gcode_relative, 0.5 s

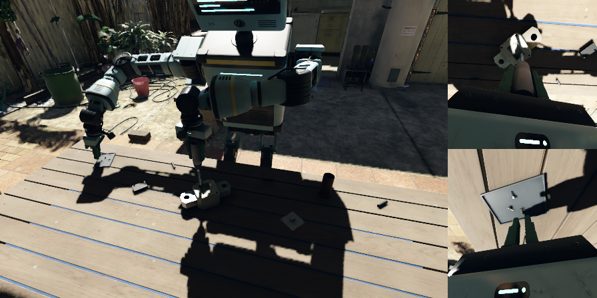R 366 -656 36, 6 -19 -98, 94 33 -1, 12. L 473 -85 199, 0 0 -100, -17 -98 0, 33. Base. Camera 1108 221 690, -79 -26 -55, -28 96 -4

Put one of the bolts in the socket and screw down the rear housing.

T2 G91 G1 X-0.6 Y1.2 Z-10.6 A0.0 B0.0 C0.0 S22.7
